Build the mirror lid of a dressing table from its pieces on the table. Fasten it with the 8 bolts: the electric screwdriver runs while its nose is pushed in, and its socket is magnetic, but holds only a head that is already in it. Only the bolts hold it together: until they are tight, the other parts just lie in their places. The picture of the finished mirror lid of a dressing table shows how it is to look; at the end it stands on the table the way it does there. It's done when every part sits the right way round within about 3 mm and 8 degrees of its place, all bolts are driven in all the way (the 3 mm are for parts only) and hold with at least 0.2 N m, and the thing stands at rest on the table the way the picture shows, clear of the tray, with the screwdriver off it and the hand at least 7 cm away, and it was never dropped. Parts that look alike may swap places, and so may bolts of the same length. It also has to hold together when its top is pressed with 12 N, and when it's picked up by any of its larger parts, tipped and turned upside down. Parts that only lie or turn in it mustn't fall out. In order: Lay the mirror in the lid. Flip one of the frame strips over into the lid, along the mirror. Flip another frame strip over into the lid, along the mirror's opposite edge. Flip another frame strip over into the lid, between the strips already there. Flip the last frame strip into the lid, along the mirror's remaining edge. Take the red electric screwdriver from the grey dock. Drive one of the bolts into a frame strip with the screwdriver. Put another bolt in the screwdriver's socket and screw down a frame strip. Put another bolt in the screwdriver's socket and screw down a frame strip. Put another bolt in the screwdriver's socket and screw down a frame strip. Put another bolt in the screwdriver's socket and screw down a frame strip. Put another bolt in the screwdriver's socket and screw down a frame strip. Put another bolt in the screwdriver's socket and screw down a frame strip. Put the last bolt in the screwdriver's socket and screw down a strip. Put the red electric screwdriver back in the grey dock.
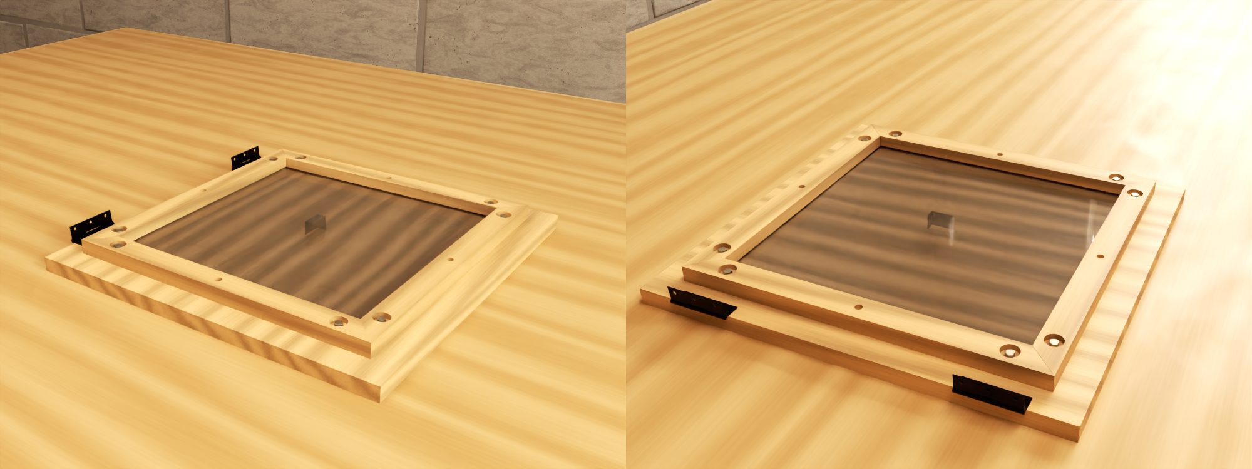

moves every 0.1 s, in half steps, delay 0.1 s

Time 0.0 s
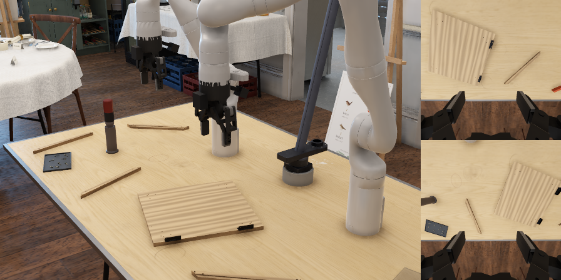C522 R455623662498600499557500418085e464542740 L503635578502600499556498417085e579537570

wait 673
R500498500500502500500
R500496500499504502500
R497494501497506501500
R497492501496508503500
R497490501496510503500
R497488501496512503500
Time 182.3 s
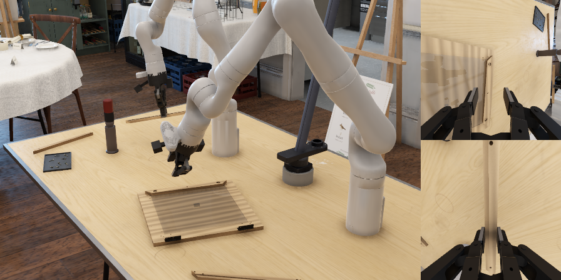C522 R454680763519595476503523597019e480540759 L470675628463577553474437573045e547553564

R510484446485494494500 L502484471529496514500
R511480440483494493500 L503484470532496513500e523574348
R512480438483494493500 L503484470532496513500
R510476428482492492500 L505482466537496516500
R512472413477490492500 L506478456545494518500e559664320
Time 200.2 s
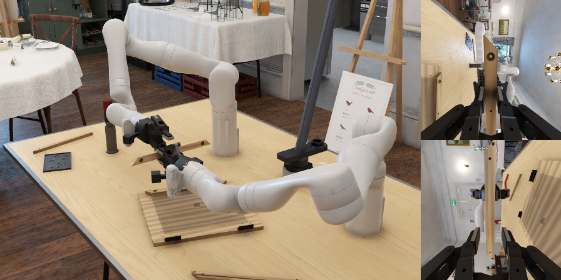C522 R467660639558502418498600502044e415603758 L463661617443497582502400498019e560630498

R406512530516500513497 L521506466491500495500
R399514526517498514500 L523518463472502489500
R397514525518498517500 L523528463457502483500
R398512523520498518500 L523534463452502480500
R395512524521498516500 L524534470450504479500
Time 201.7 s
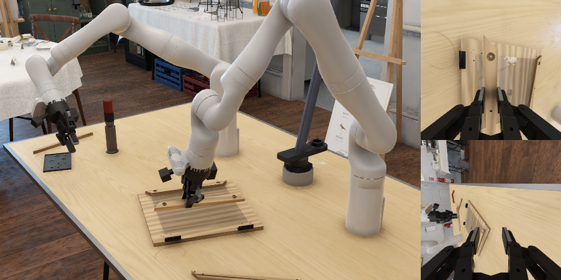C522 R386671667544566439455575549040e419586740 L483685588481594528472468590019e550549571

R431522574523498517500 L520538468456512473500
R440520583523498517500 L517542473461510476500
R449520591523498520500 L511542483475506484500
R457518597523496520500 L505536496488504493500
R467520601523496517500 L503524499
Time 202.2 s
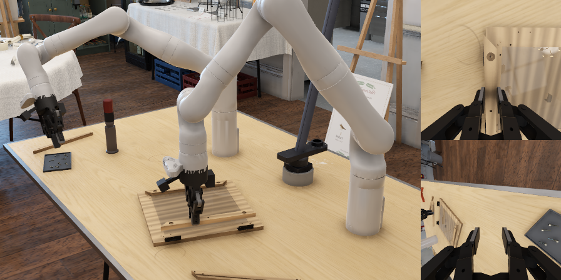C522 R371676690532583455443555561040e419586740 L487695581498600502475498597019e539554588

R478528602522498514500
R483526605519498515500
R484522608519498515500
R483522609521498516500
R484522603521496516500
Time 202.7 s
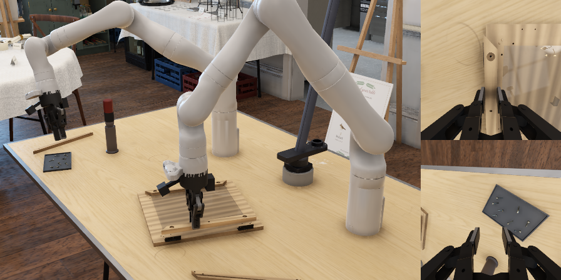C522 R366683719521594472435535568040e423581746 L487696582498600501475498597019e538554589

R486520607522496514500
R491522607520496513500
R488522608522498514500
R485522606521498516500
R487522598520498513500
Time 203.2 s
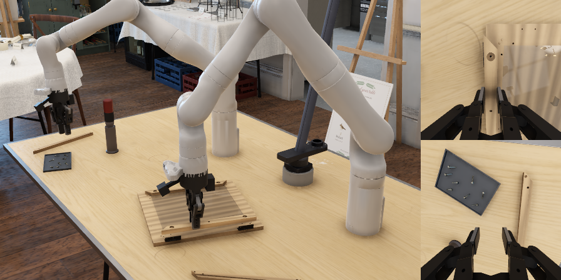C522 R363689745510599489430515570040e426577751 L487696582498600502475498597019e538554589

R489518590518498512500
R489512565513498510500
R495506543508498507500
R497504517
hold
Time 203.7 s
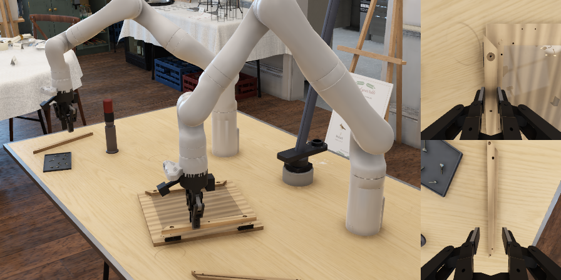C522 R360692763502600501428501570040e428576755 L487696582498600502475498597019e538554589

hold
hold
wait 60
L497504505
L495512518
L494518524
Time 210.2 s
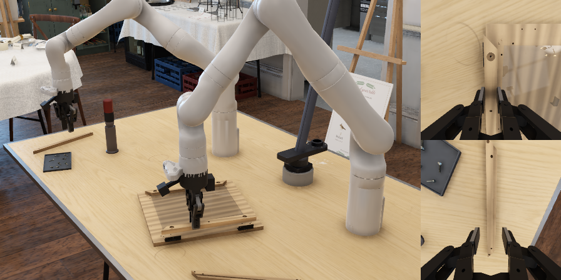C522 R360692764501600501428500570040e428576755 L486696582498600502475498597019e538554589

L496518520
L497516510
L499514506
L500508504
L498502503
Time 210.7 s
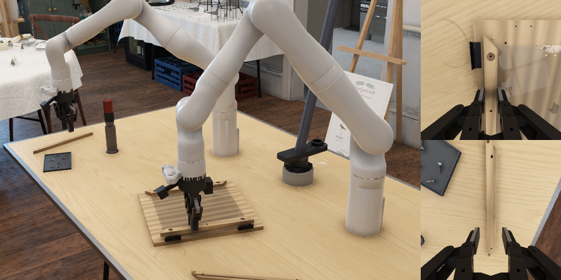C522 R360692764501600501428500570040e428576755 L485701586499600502475498597019e534557591

L498502503
L500502504
L500504504
hold
L501504503
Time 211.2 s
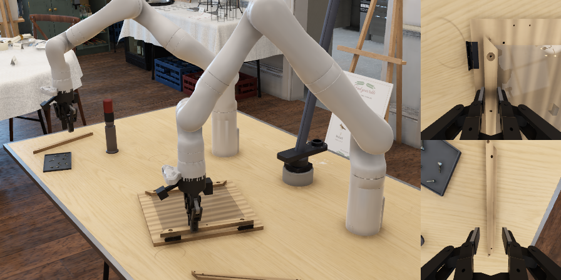C522 R360692764501600501428500570040e428576755 L485701587499600501475498597019e534558592

L502504501
hold
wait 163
L502504501501500498517
hold
hold
